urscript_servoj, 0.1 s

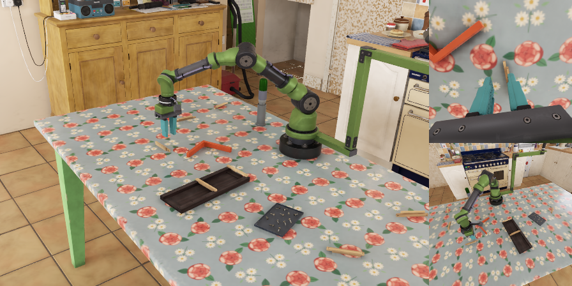R joints 19 49 -26 71 -1 77 18, 442 -294 77, -1 0 -100, 100 8 -1, 27. Camera 1245 1129 814, -53 -73 -43, -82 58 2
servoj([0.3306, 0.8493, -0.4493, 1.2338, -0.0192, 1.3513, 0.3134])
rq_move(181)

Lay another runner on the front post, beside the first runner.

servoj([0.3912, 0.9166, -0.4391, 1.1860, 0.0078, 1.3160, 0.2888])
